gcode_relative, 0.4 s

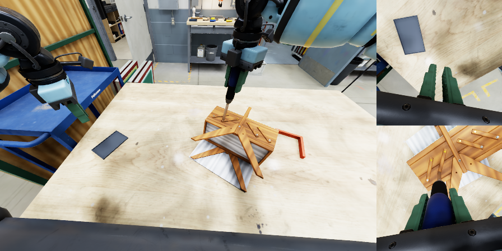R 582 -124 324, 0 -1 -100, -77 -64 1, 34. L 452 337 282, 0 0 -100, -77 -64 0, 12. Base. Head 3 48. Camera 194 4 546, 67 4 -74, 5 -100 0

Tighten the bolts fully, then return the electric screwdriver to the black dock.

T1 G91 G1 X-0.8 Y-1.4 Z-5.5 A0.0 B0.0 C0.0 S24.3
